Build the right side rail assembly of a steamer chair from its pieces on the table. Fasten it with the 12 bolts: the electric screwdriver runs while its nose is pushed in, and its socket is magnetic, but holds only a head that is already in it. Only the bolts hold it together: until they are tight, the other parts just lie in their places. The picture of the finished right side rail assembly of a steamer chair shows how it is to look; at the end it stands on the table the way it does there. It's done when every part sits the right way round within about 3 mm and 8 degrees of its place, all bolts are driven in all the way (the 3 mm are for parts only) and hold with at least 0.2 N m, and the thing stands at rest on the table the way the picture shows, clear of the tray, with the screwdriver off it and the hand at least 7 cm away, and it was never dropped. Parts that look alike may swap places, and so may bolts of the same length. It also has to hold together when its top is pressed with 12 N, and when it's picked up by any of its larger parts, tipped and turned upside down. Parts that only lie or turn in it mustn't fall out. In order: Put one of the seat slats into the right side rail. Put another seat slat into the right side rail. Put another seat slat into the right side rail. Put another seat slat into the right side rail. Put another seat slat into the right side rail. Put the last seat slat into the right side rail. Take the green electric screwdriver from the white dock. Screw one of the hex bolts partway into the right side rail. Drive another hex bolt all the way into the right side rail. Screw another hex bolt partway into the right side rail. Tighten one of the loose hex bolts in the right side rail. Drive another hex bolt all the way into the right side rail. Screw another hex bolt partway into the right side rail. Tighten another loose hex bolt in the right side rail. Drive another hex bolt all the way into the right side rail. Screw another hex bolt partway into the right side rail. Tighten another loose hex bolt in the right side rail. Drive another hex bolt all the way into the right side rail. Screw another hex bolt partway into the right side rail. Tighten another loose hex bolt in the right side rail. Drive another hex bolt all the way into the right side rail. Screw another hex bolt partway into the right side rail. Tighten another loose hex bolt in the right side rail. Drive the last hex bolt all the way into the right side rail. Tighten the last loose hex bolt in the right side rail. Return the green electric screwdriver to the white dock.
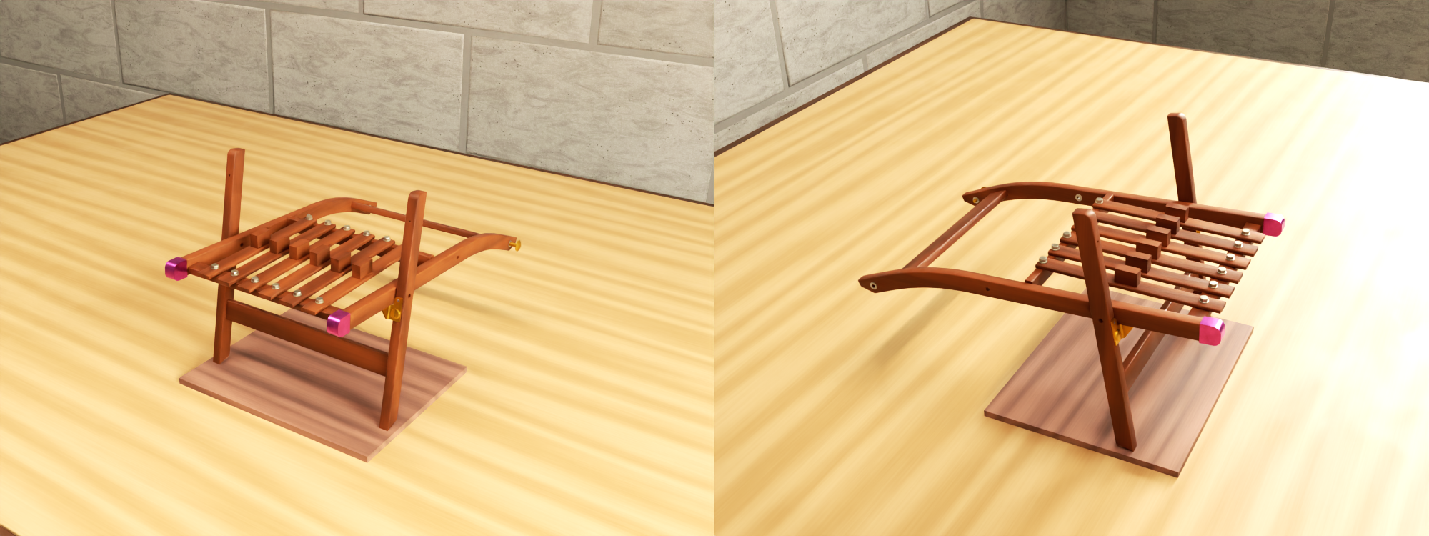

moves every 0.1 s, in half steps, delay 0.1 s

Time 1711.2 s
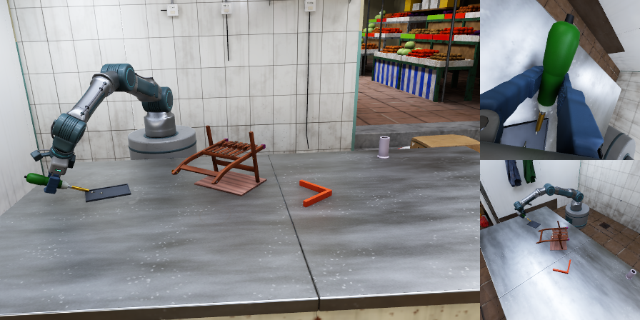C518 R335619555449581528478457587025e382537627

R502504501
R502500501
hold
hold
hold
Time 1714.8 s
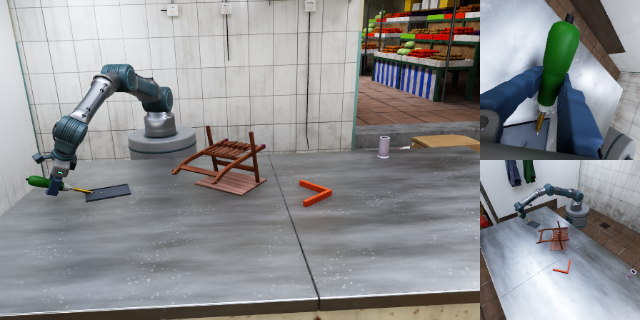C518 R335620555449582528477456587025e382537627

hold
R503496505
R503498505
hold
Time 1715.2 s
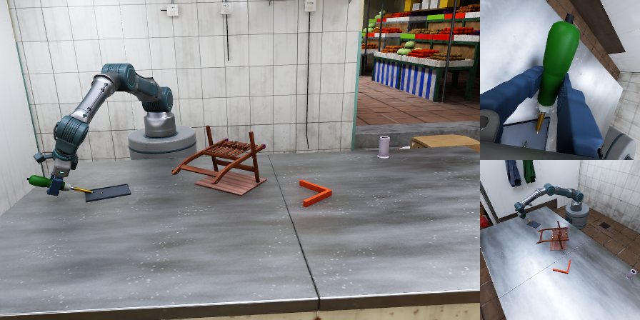C518 R336620556449582528477457587025e382536627

R503498505
R503496505
R504496509499504502500
R505496519500514502500
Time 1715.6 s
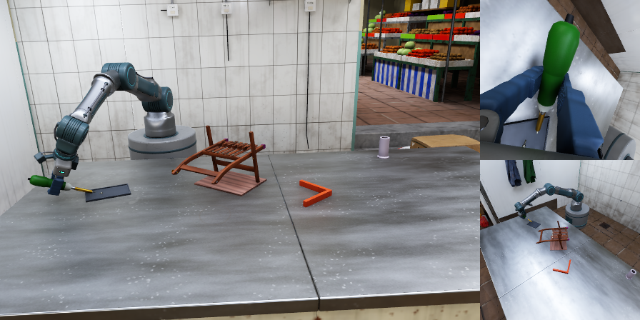C518 R336620556450582528478457587025e383536628

R506496527500520502500
R508496527499520502500
R514496523498514500500
R514496515500508500500
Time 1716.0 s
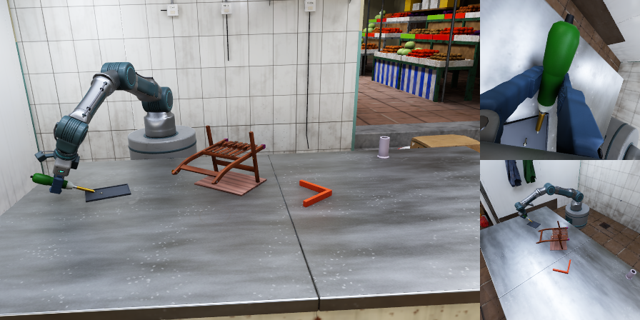C518 R337620560453582533487456589025e382535628

R513496511
R514496509
R514496509
R514496509
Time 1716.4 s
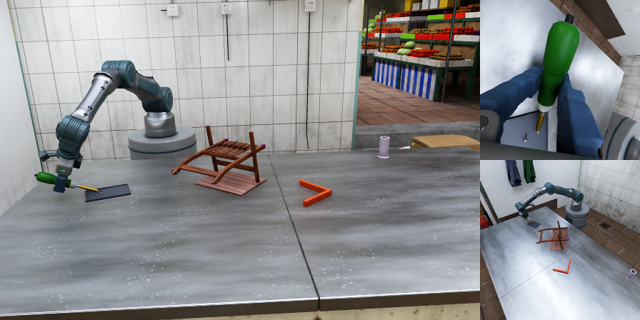C518 R340620563454582535490456589025e383534628

R514496509
R514496507
R514496507
R512496509
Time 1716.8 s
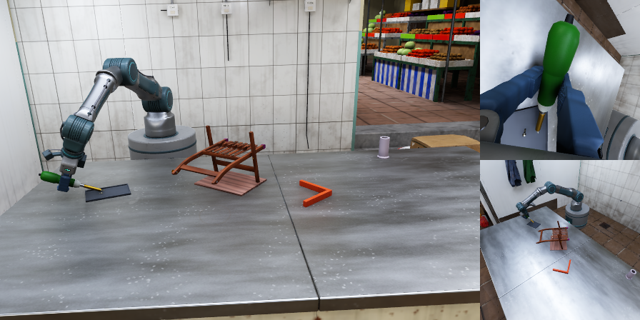C518 R343620564454582535490456589025e385531629

R512496509
R512496509499500502500
R514496507
R514496507
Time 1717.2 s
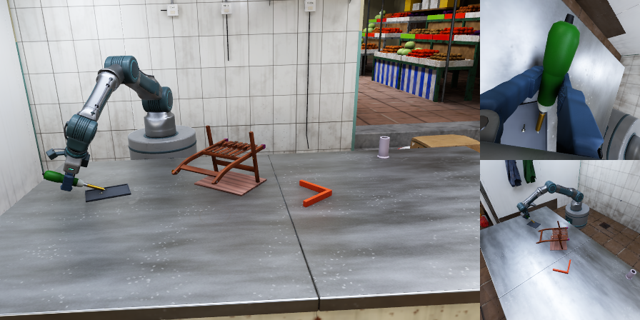C518 R345620565454582535491456590025e386529630

R512498506
hold
hold
hold
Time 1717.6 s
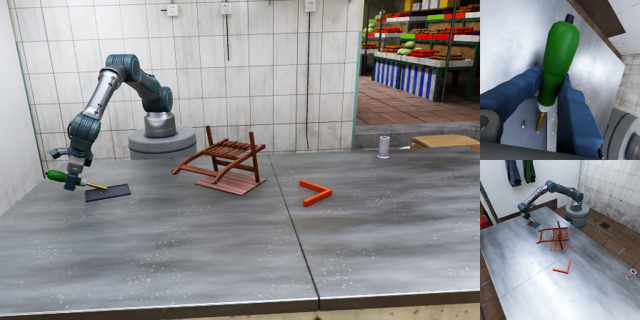C518 R347620566454582535490456589025e387529630

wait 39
R503496503
R506496507
R511496510
R512498509
R514498509
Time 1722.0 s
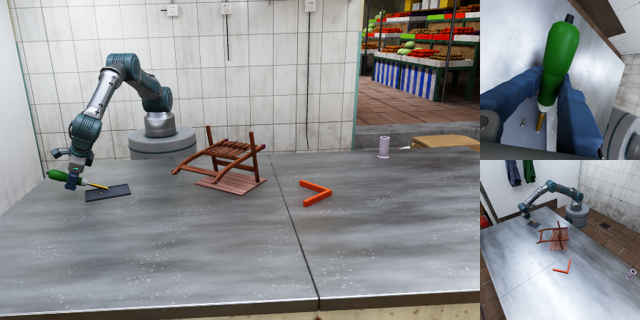C518 R348620567454582535491457590025e387527631

R514498509
R514496509
R514496509
R514496509
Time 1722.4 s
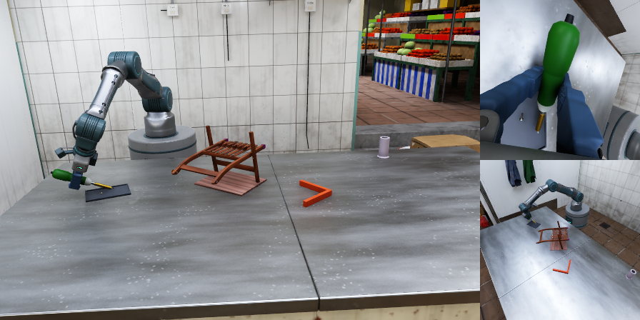C518 R351620568454582535490456590025e389525632

R514498507
R514498509
R514498509
R514496509
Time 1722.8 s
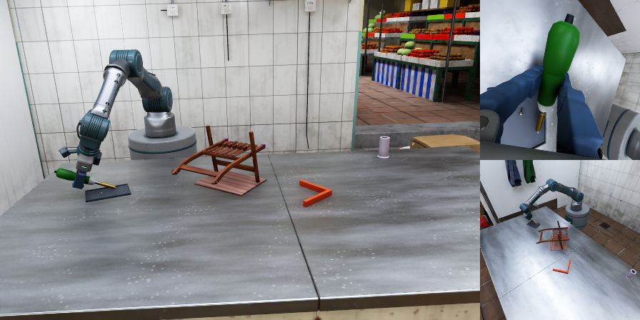C518 R353620570454582535490456589025e390524633

R512496507
R508498506
hold
hold
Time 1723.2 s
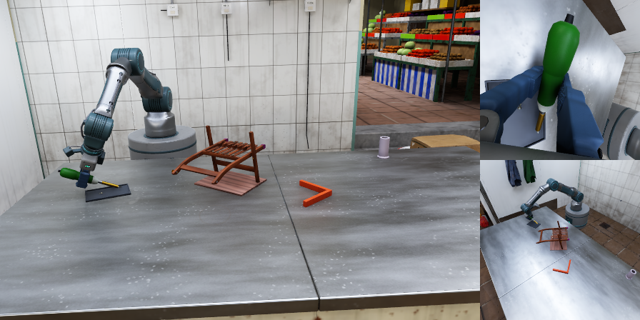C518 R355620571454582535490456589025e391523633

R500496502
hold
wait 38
R503496503
R507496504
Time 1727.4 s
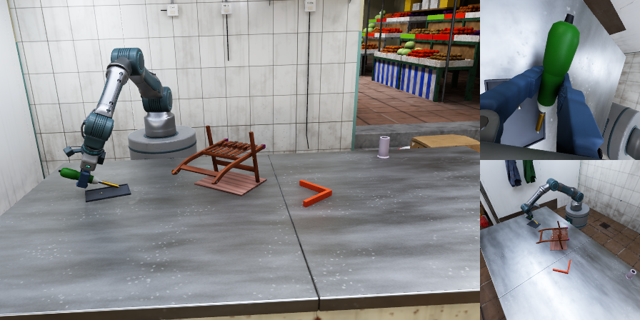C518 R356620571454582535491456589025e391523633

R512496506
R514496507
R512498507
R512498507
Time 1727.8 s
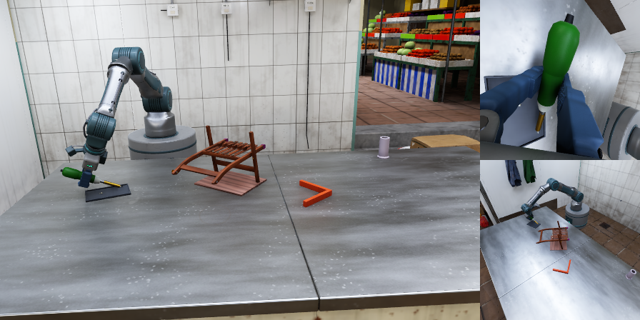C518 R358619572453581535491457590025e392522634

R510498506
R510496506
R507496504
hold
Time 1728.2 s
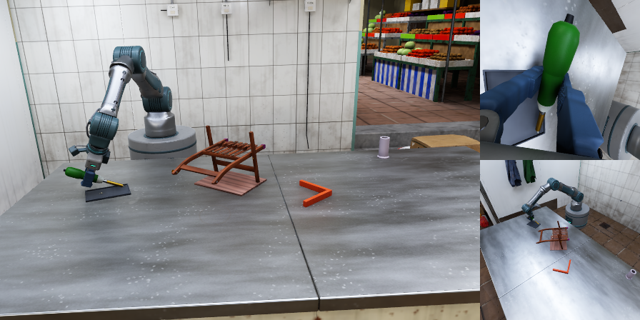C518 R359620572454582535490456589025e393521634

hold
hold
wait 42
R502498500498498500500
R503498493496488499500
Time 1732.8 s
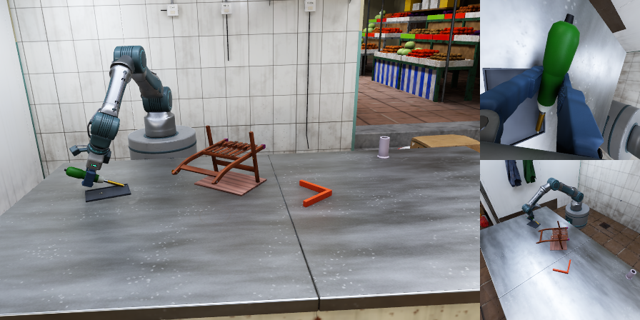C518 R360620573454581535491456590025e393521634

R503498485494480499500
R504498483494478499500
R505498485494482499500
R504498493
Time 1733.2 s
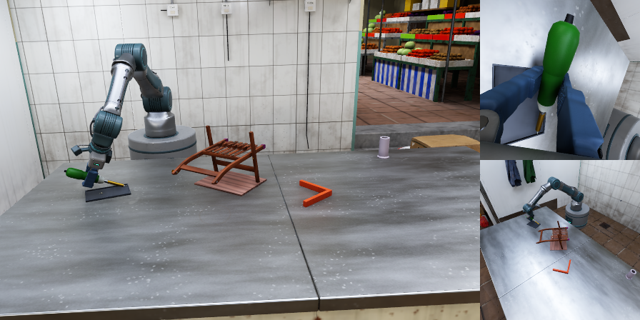C518 R360620570451583526479460589025e394518636

R504496499498496500500
hold
R502496501
R503496503
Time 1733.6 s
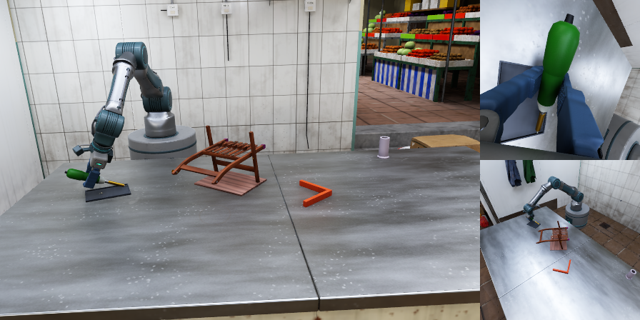C518 R361620569451584524476460589025e395518636

R503496503500502502500
R503494505508504506500
R503492505514508509500
R503492505519510510500
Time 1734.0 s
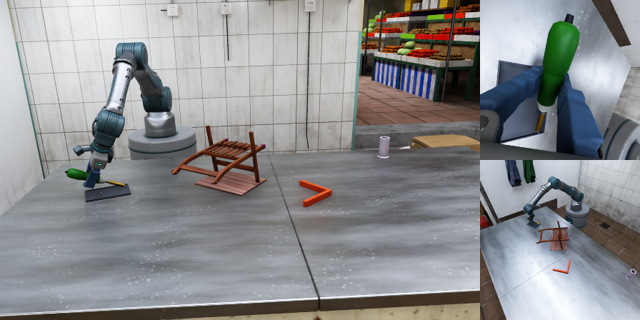C518 R361619569449582528478457588025e396521634

R501492506519510510500
R501492506517510510500
R501492506514510509500
R501494504510506506500
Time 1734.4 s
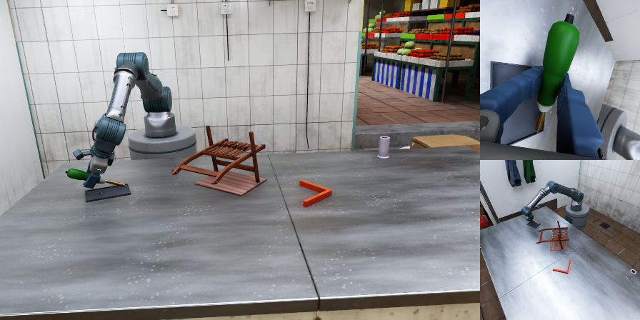C518 R361618570447574542488445582025e396531629

hold
hold
hold
hold
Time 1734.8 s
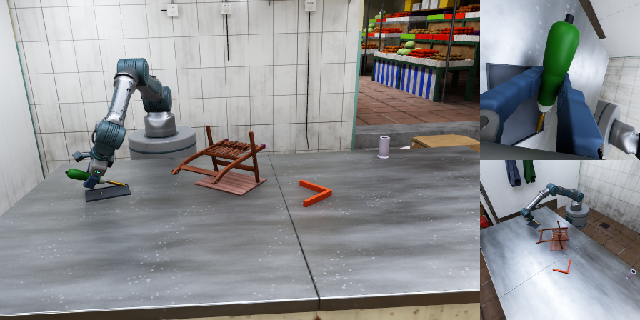C518 R361618570446572545490442581025e396532628

hold
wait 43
R498496500
hold
R500496500
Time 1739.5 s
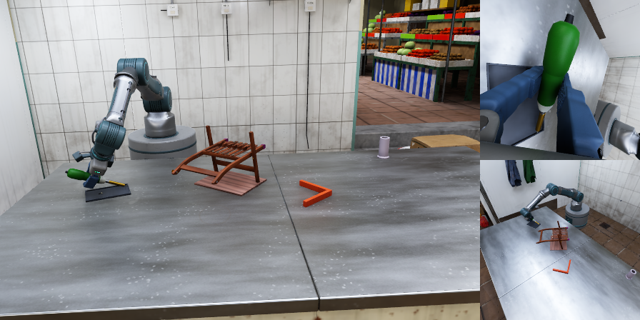C518 R361618570446572545490442581025e396532628

R502496500
R502496500499500502500
R500498500
R500498500
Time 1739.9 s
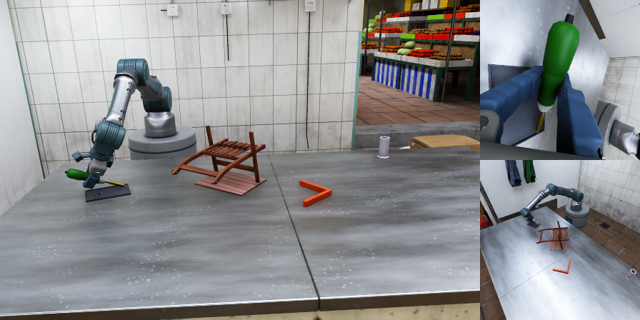C518 R361618569446571545490442581025e396533628

hold
R502496500
hold
R502496500
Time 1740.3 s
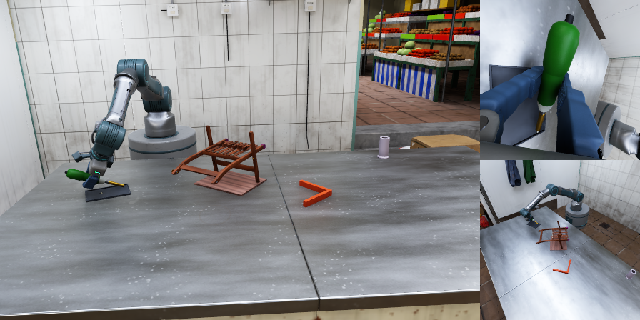C518 R361618569446571545490442581025e397533628

R500498500
hold
R499498502498502500500
hold
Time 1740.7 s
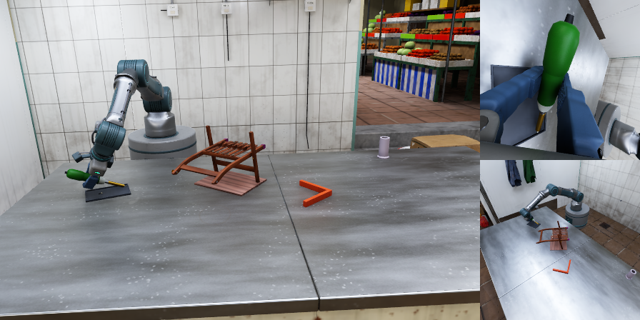C518 R361618569446571545490442581025e396534627

R501496504
R503496503
R505496503
hold
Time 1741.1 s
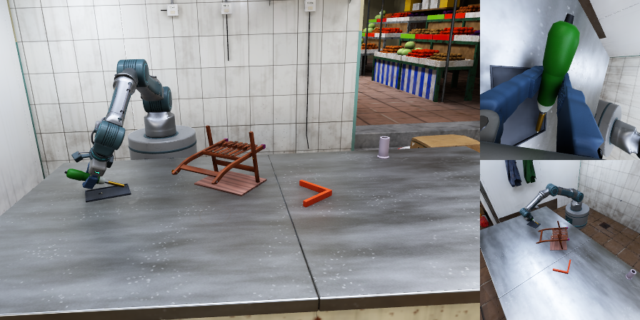C518 R361618569446572545491442581025e396533628

R503496503
hold
hold
hold
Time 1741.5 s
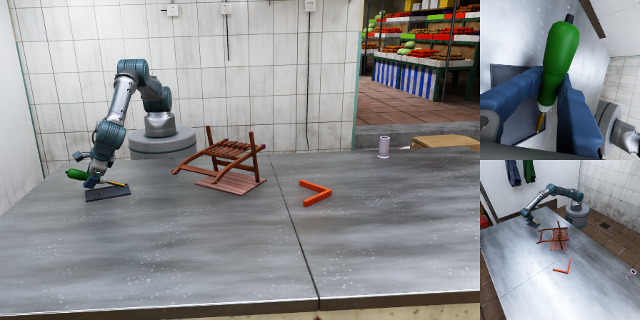C518 R362618569446572545491442581025e397533628

R498498500
R496498499496498499500
R495500497488494494500
R497502497480490492500
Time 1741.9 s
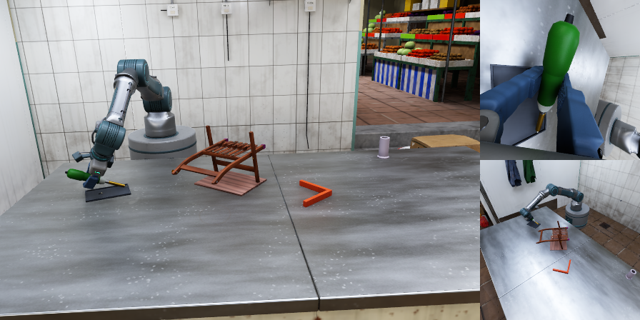C518 R361618569447573543489444582025e396531629

R500502498477488491500
R500502500480490492500
hold
R502498501
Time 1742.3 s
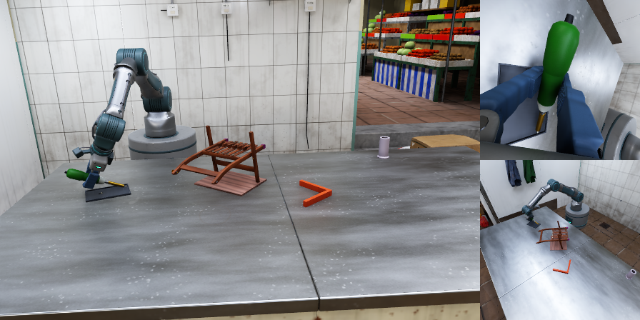C518 R361619568449581529480456588025e395522634

hold
R505496503
hold
hold
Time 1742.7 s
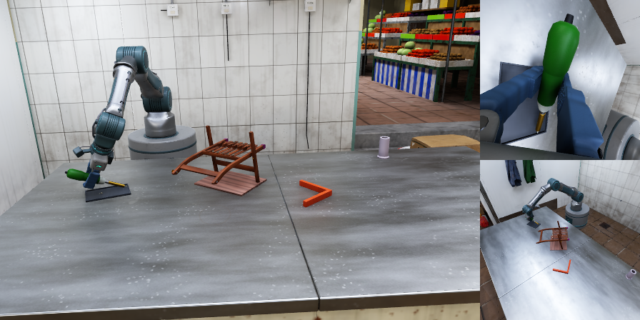C518 R362619568449581529480456588025e396522634

hold
hold
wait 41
R500494502
R498492500
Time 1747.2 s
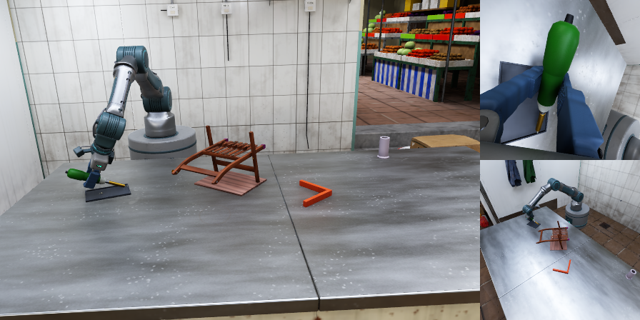C518 R362619568449581529480456588025e396522634

R493486497
R488482494
R487478487
R487478478
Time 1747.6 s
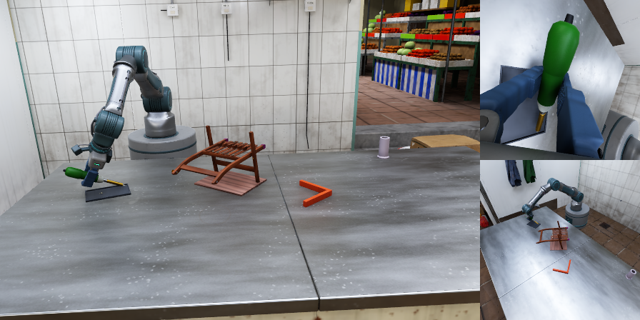C518 R359617567449581529480456588025e395522634

R488480474
R489482478
R493484487
hold
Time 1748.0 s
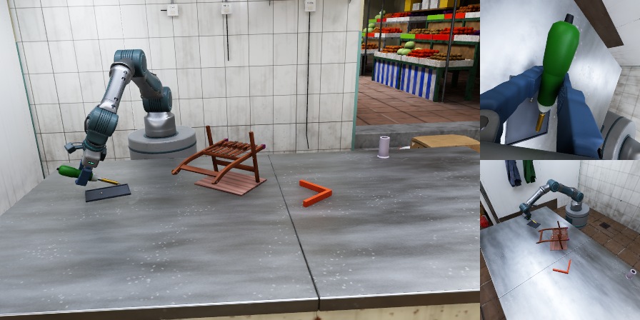C518 R357614562449581529480456588025e394525632

hold
hold
R502496500500500498500
hold
R500496502
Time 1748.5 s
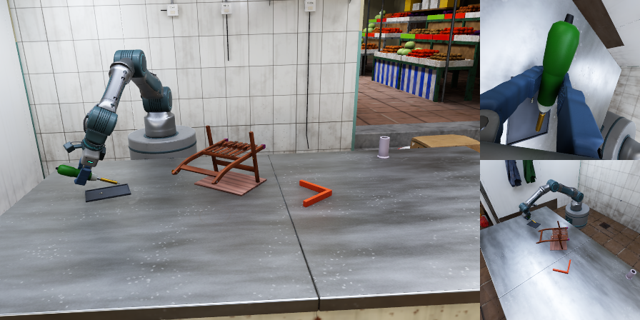C518 R357614562449581529480456588025e393525632

hold
hold
hold
hold
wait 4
